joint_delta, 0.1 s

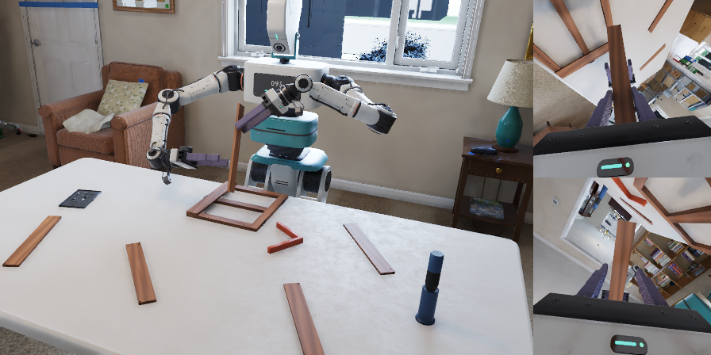R joints 75 36 -108 61 20 74 26, 527 -56 190, -6 99 11, -86 0 -50, 66. L joints 77 44 -60 120 -98 61 152, 467 -3 303, 36 -71 -60, 86 0 51, 44. Torso joints 322. Base. Camera 1937 677 767, -86 -34 -37, -38 92 3

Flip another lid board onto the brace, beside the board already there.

R501485504508500476503500 L500501500500500499500487 B500500500
